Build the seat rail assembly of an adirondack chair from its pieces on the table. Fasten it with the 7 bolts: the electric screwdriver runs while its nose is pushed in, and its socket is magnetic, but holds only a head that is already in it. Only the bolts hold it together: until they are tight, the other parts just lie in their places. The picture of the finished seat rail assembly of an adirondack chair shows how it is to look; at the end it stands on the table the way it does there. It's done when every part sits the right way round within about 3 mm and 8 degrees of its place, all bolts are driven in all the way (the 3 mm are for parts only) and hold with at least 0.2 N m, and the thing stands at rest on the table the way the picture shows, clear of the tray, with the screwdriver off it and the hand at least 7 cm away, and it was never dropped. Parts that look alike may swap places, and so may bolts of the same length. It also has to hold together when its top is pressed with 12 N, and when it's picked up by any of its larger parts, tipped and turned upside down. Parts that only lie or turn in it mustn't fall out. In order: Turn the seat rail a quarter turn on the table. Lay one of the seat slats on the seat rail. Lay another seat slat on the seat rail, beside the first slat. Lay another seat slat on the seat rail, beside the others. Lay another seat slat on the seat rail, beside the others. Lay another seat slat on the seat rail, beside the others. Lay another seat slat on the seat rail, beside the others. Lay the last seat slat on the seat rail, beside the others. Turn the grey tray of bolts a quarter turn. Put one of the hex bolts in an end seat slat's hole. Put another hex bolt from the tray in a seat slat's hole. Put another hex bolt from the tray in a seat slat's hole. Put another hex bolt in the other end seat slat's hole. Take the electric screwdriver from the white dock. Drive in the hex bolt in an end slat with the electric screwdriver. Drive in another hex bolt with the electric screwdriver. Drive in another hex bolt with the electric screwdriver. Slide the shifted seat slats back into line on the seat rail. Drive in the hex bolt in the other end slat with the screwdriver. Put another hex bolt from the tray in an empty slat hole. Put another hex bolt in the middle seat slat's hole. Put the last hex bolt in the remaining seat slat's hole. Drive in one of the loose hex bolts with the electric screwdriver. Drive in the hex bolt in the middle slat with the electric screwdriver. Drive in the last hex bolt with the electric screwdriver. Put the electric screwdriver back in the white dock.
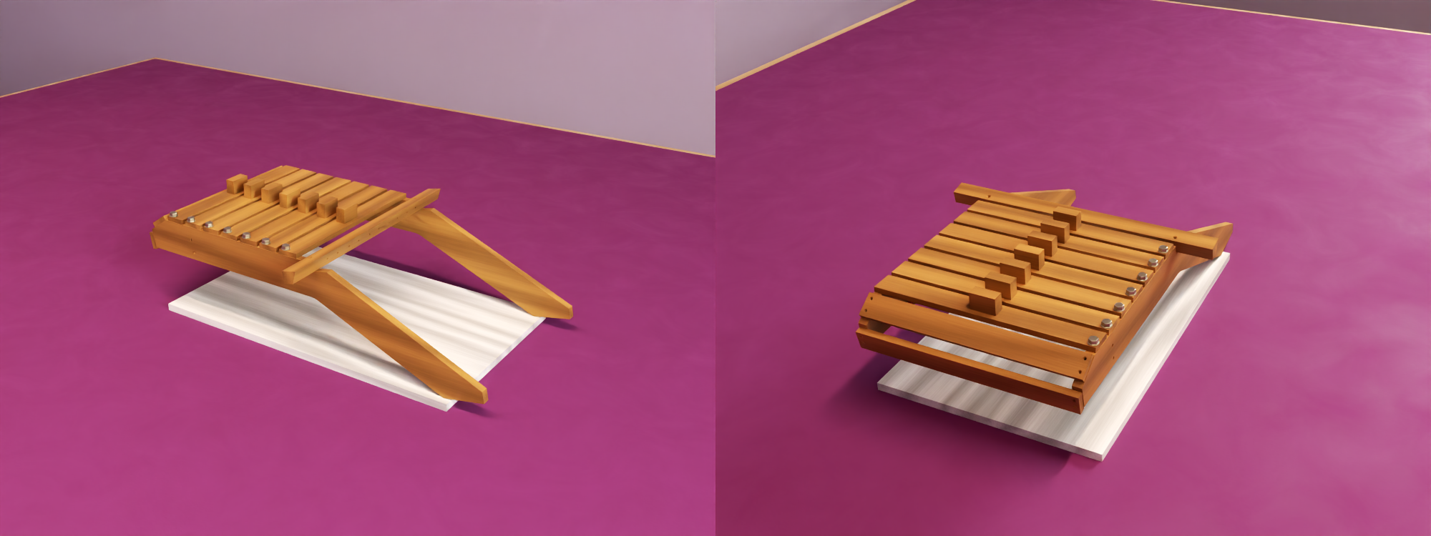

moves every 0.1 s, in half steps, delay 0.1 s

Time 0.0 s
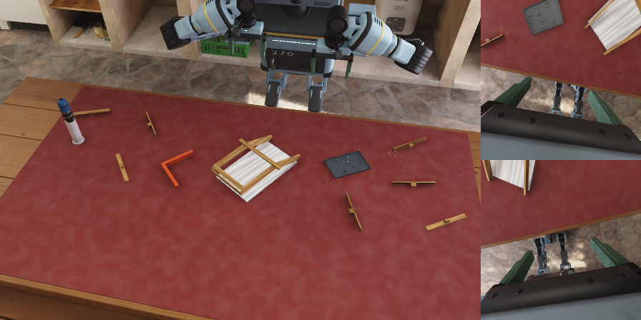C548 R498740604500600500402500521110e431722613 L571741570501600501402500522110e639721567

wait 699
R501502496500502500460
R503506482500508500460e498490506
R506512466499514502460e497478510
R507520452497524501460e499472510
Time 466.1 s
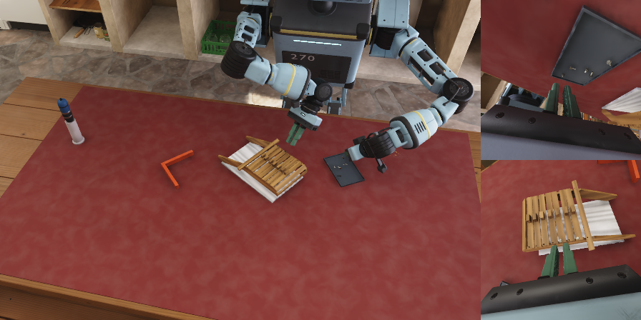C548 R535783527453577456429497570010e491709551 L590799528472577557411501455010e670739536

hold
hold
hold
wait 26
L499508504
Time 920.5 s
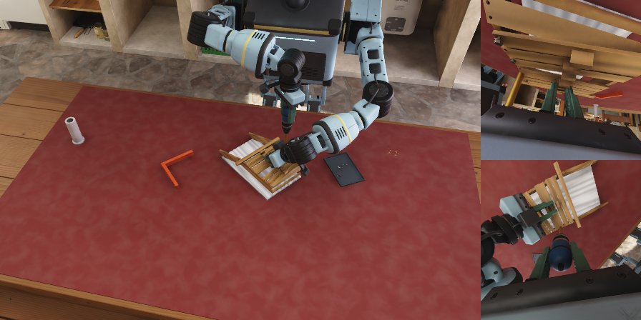C548 R531751525500600500454500589036e464687562 L515788515454570554424500435016e603734528

L506500495
L503502497
L503502499
hold
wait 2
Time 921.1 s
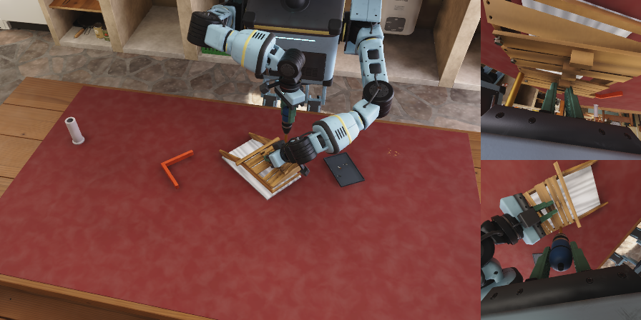C548 R531751525500600500454500589036e464687562 L515788515454570554424500435016e603734528

hold
hold
hold
hold
hold
hold
hold
hold
hold
hold
hold
hold
hold
hold
hold
hold
hold
hold
hold
hold
hold
hold
hold
hold
L500502500
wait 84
R499522497
R499518496
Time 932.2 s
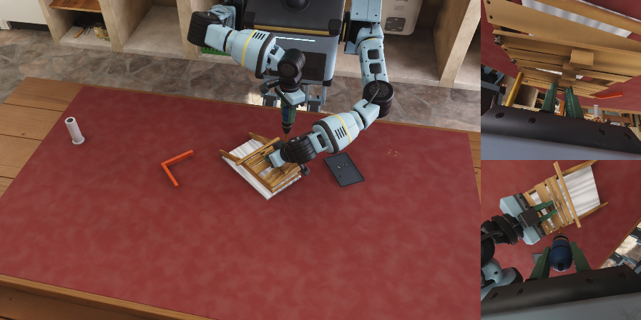C548 R531751525500600500454500589036e464687562 L515788515454571554424500436016e603734528

R499514496
R499510497
R499506496
R501502496
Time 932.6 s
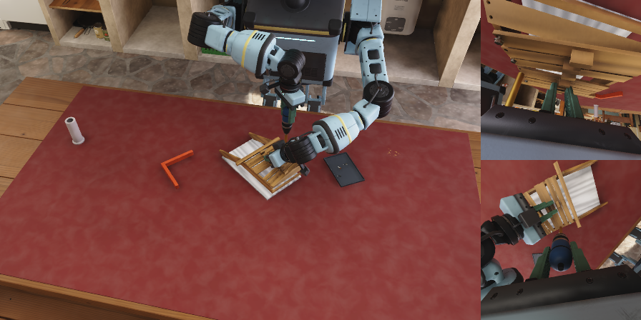C548 R531751525500600501454499589036e464687561 L515788515454571554424500436016e604734528

R502500494
R502498494
hold
hold
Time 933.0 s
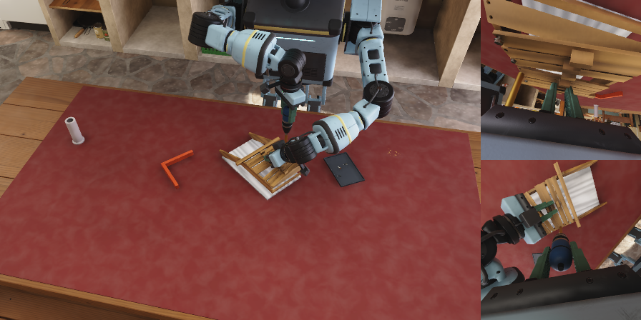C548 R531750525499600502454498589036e465687561 L515788515454571554424500436016e604734528

R501504498
R501508498e497494503
R501510498
R498510499
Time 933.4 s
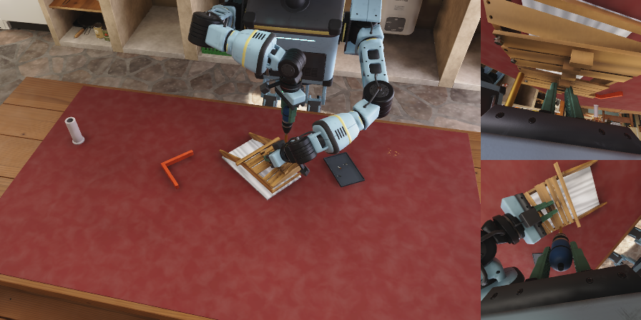C548 R531750525500600501454499589036e465687562 L515788515454571554424500436016e604734528

R498512499
R498512499
hold
hold
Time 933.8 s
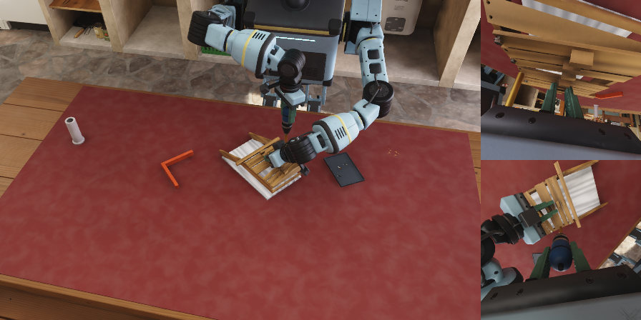C548 R531751525500600501454499589036e465687562 L515788515454571554423500436016e603734528

hold
hold
hold
hold
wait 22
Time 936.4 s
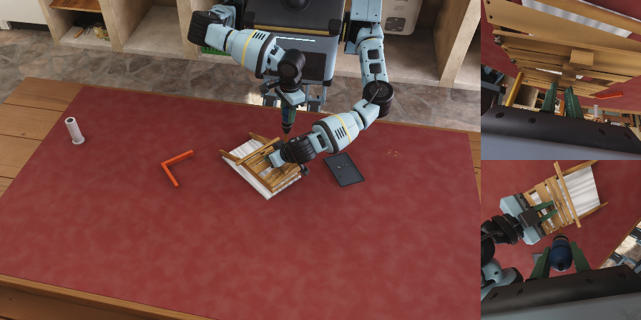C548 R531751525500600500454500589036e465686562 L515788515454571554423500436016e603734528

hold
hold
hold
hold
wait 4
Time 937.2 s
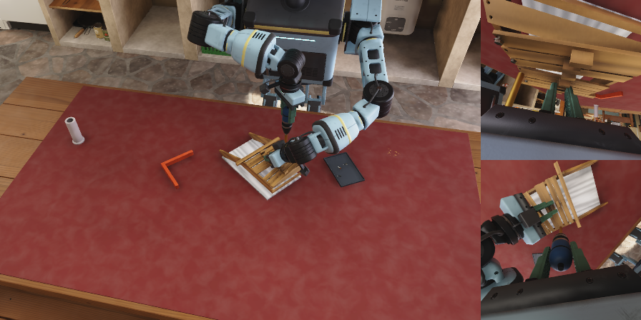C548 R531751525500600500454500589036e465686562 L515788515454571554423500436016e603734528

hold
hold
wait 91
L500502500500500500514
hold
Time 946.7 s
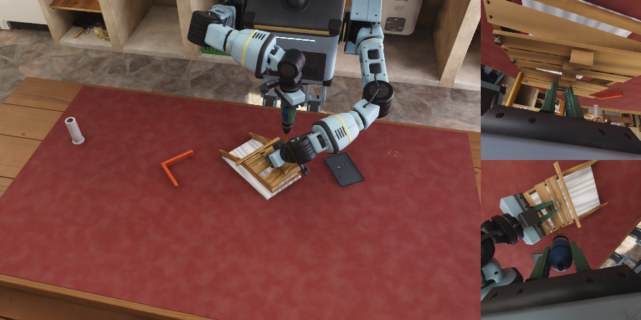C548 R531751525500600500454500589036e465686562 L515788515454571554423500436016e603734528

hold
L501500498
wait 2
L501494498
L503482499
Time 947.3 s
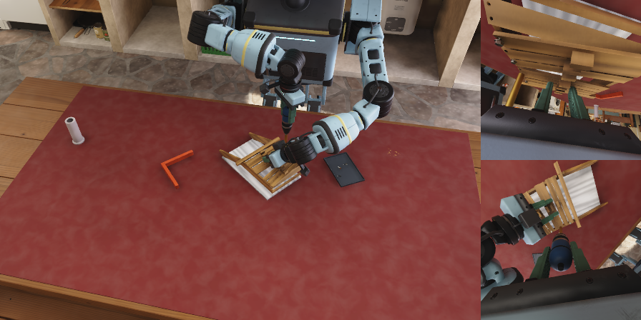C548 R531751525500600500454500589036e465686562 L515788515455571554423500436030e604734528

L509476490500498500500
L520476477500492500500
L525482466500486500500
R501510498 L528492463500484500500
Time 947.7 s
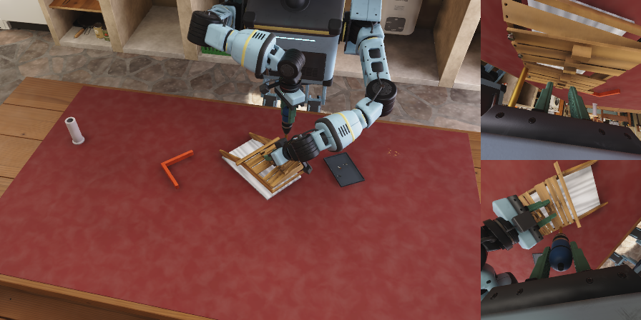C548 R531751525500600500454500589036e464686562 L518783513453571553425500434030e606732527

L525502468500488500500
L518508476500492500500
L511510485
hold
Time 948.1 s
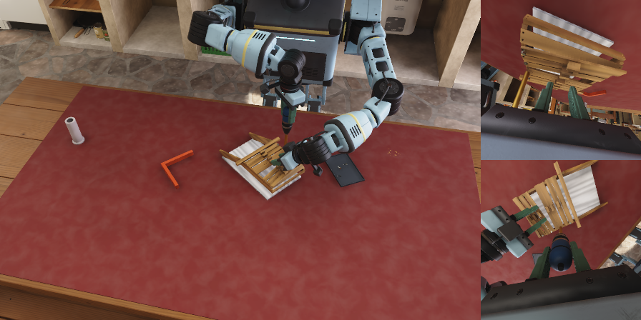C548 R531751525500600500454499589036e465686562 L523783507449571548431500427030e611731527

hold
hold
hold
hold
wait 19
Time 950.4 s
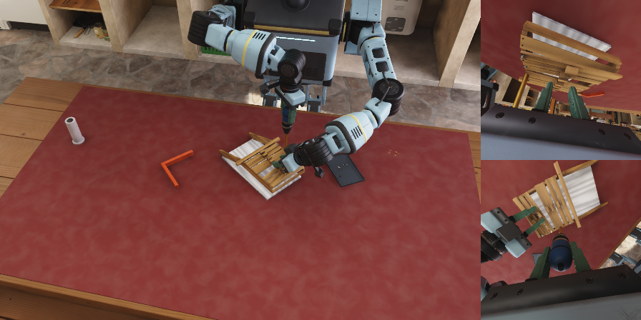C548 R531751525500600500454499589036e465686562 L523784506448571548432500427030e611732527

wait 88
L500504500
R498512499 L498510499
R498514499 L498516499
R501516498 L499518497
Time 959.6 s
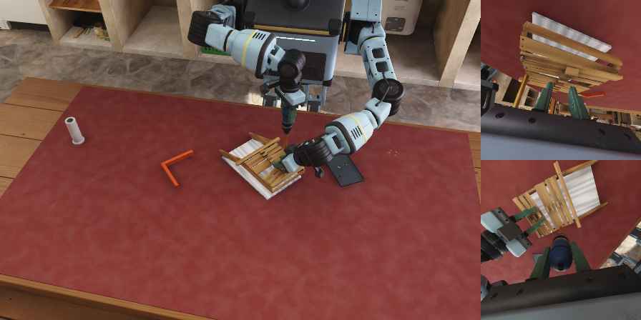C548 R531751525500600500454500589036e465686562 L523784506448571548432500427030e610732528

R501520498 L499516496
L499510497
R498522499
R498524499
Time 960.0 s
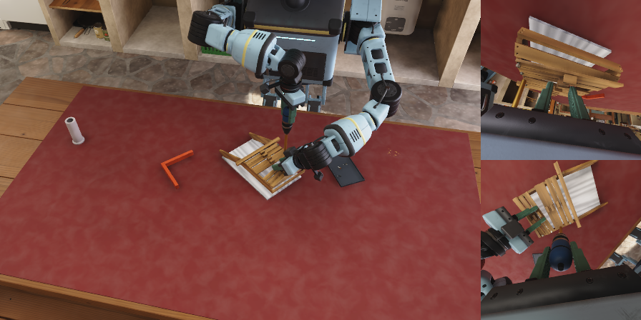C548 R531751525500600500454500589036e465687562 L523787506448571548432500427030e609734528

R498526499 L499500497502498501469
R500528500
R499530502 L501502498500500500500
hold
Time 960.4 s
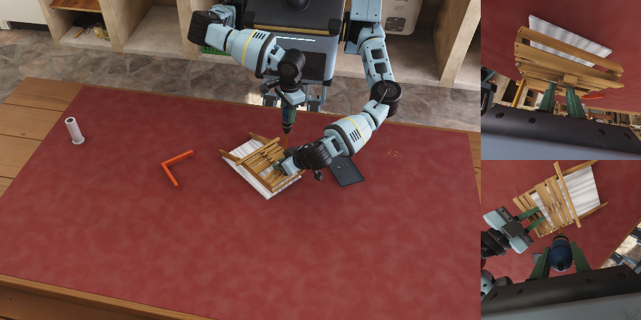C548 R531751525500600500454500589036e465687562 L523787506448570548432500426017e610734528

hold
hold
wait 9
L498502499500504500500
L495502503
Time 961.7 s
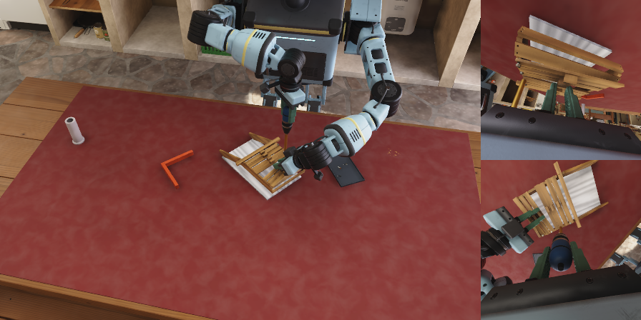C548 R531751525500600499454500589036e465686562 L523787506448571548432500426016e610734528

L494502505500506500500
L494502506500508500500
L491502508
L491502510501508503500
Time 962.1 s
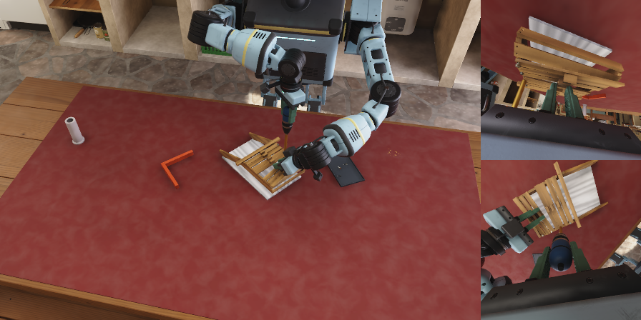C548 R532751525499600499454500589036e465686562 L523787506449571549430500428016e609734528

L490504512
L490504512502506501500
L490504512502506501500
L490504514502506501500
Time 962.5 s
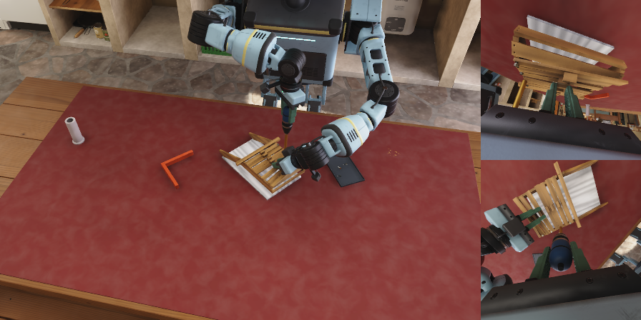C548 R532751525499600500454500589036e465686562 L522787507451571550428499431016e607734528

L488504513502506501500
L490504512502506501500
L491504510
hold
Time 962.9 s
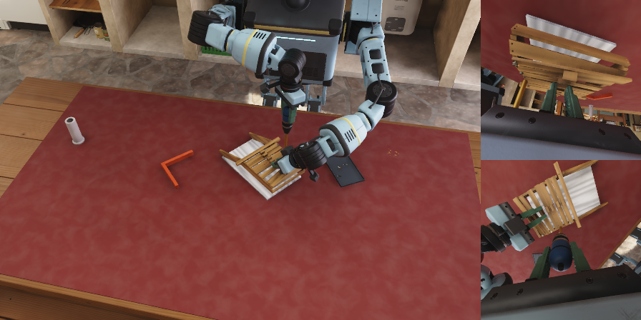C548 R532751525499600500454500589036e465686562 L521787508453571552425499433016e606734528

hold
hold
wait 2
L494504505
L498506499
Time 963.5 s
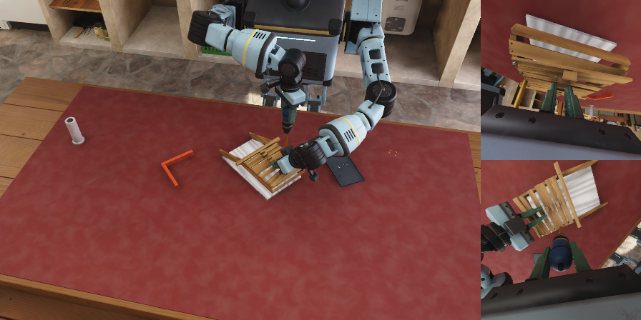C548 R532751525499600500454500589036e465686562 L521787508453571552425499434016e605734528

L499506497
hold
L499506497
hold
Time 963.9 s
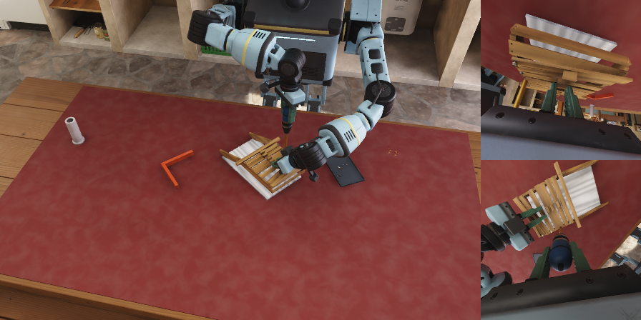C548 R531751526500600499454501589036e464686562 L521787508453571553425499434016e605734528

hold
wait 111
L497504501500502500500
L497504503
L496504505502504501500
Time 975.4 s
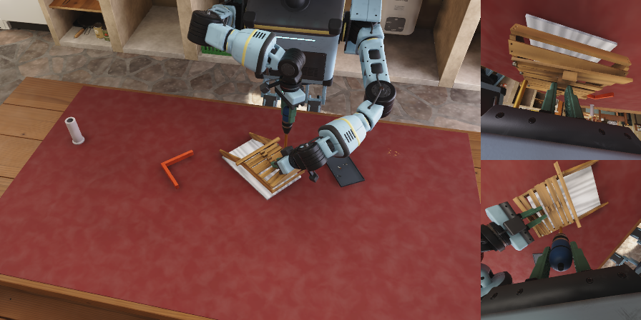C548 R532751525500600499454500589036e465686562 L521787508453571553425499434016e605734528

L494504506
L493504508502504501500
L493504510
L491504510502504501500
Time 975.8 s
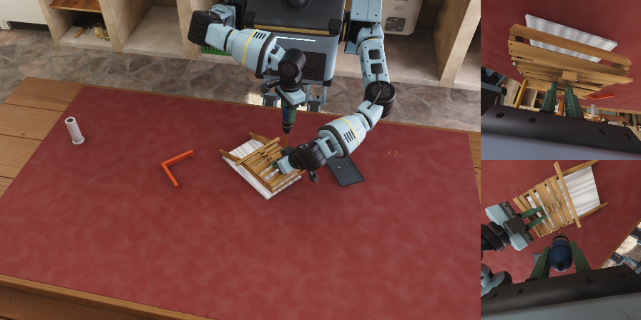C548 R532751525499600500454500589036e465686562 L521787508454571553424499435016e604734528

L491504510502504501500
hold
hold
hold
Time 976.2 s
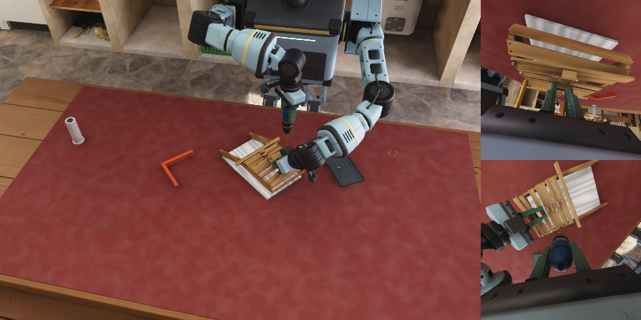C548 R532751525499600500454500589036e465686562 L521787508454571554423499436016e604734528

hold
hold
hold
L494504506
L500504500
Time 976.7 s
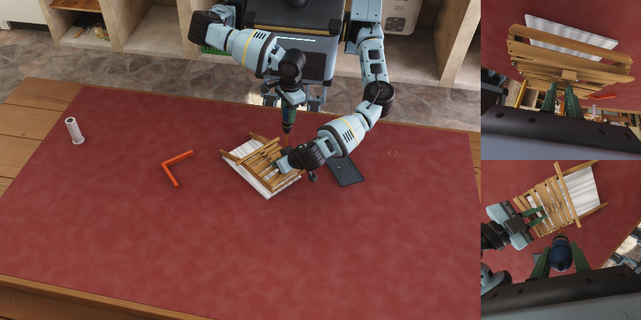C548 R532751525499600500454500589036e465686562 L521787508454571554423499436016e604734528

L503502497
R498530499
L503502497
hold
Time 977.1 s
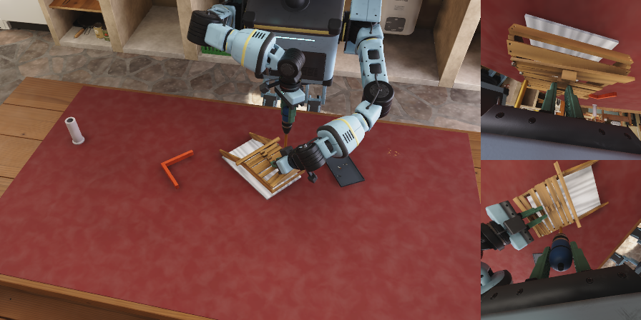C548 R531751525500600499454501589036e464686562 L521787508454570554423499436016e604735528

hold
hold
hold
hold
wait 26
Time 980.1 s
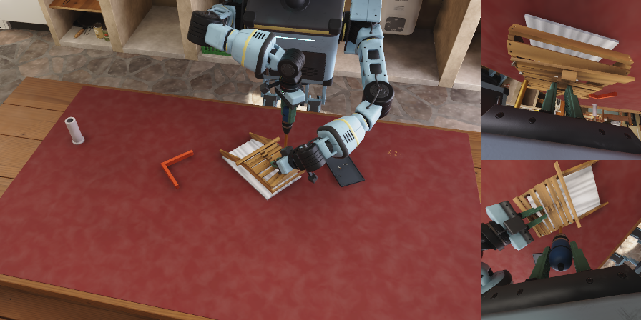C548 R531751525500600499454500589036e464686562 L521787508454570555423499436016e604735528

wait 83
R498528499 L502502494
R498524499
R497520497
R497514495
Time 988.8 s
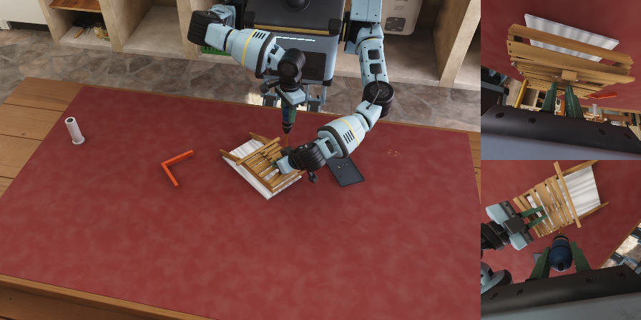C548 R532751525500600499454501589036e464686562 L521787508454570555423499436016e604735528

R499510496
R499502497
R499494497
R499490497
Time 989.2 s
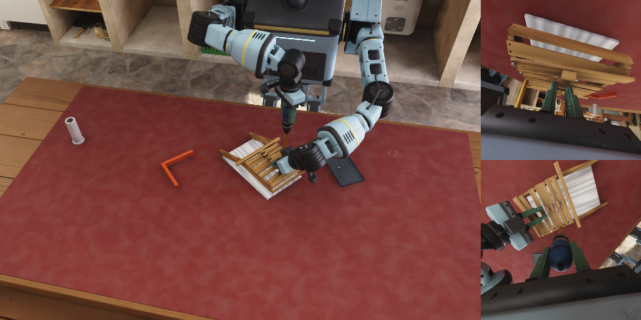C548 R531750525500600500454500589036e464687562 L521787508454570555423500436016e604735528

R501478498
R501462498
R511462485 L503502497498500499500
R521476467
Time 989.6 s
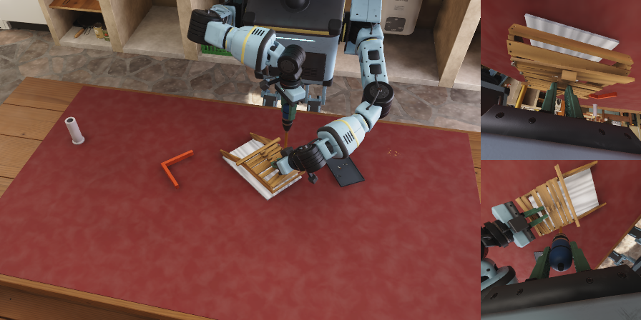C548 R531745525500600500454500589036e465685563 L521787508455570555423500437016e603735528

R524490462
R519498466
R508500480
R502498492
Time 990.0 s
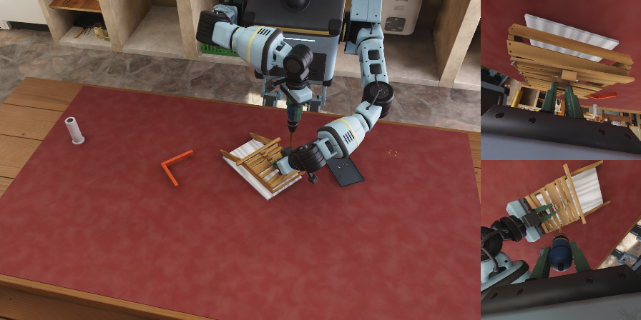C548 R536742518500600500454500589036e472686561 L522787507455570555423500437016e603735528

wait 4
R500500500
hold
hold
hold
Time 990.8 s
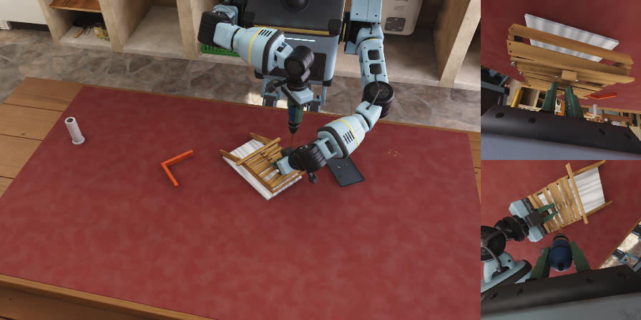C548 R536742517500600500454500589036e473686560 L522787507455570555423500437016e603735528

hold
hold
hold
hold
hold
hold
hold
hold
hold
hold
hold
hold
hold
hold
L501502498
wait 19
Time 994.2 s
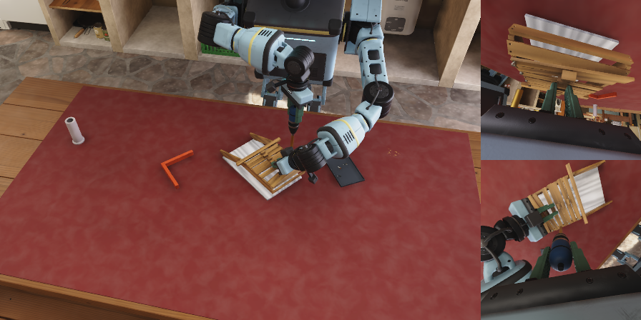C548 R536743517500600500454500589036e473686560 L522787507455570555423500437016e603735528

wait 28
R504506499
R508514500
R508520500
R506520500
